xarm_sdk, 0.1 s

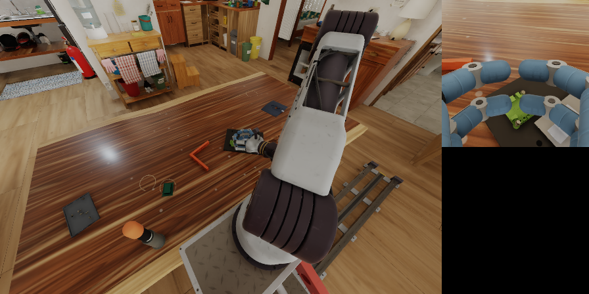R 662 -214 845, 95 17 -27, 18 -98 1, 6, tips 18 -11 130, 18 11 131, -18 11 130, -18 -12 131. Base. Head -34 50. Camera 270 147 1388, 53 -36 -77, -56 -83 0
arm.set_servo_cartesian([661.6, -214.5, 845.3, 178.2, -74.5, 12.1])
arm.set_gripper_position(40)
arm.move_thumb(18.4, -11.1, 130.5)
arm.move_index(18.4, 10.8, 130.8)
arm.move_middle(-18.4, 11.1, 130.3)
arm.move_ring(-18.4, -11.6, 130.6)
base.move(0.0, 0.0, 0.0)
head.move(-34.1, 50.0)

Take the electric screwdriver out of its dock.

arm.set_servo_cartesian([662.2, -214.8, 845.6, 178.1, -74.5, 12.2])
arm.set_gripper_position(41)
arm.move_thumb(18.4, -11.6, 131.0)
arm.move_index(18.4, 11.0, 130.8)
arm.move_middle(-18.4, 11.8, 130.7)
arm.move_ring(-18.4, -11.7, 130.5)
base.move(0.0, -0.1, 0.0)
